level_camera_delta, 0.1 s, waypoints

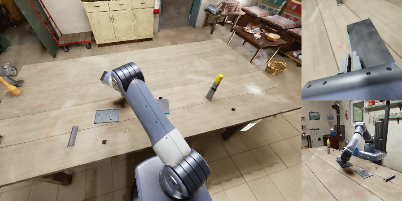R -73 634 555, 79 62 -2, -1 -3 -100, 9. Base. Camera 689, 0 78 62, 100 0 0

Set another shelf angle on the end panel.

R505497498500500500501
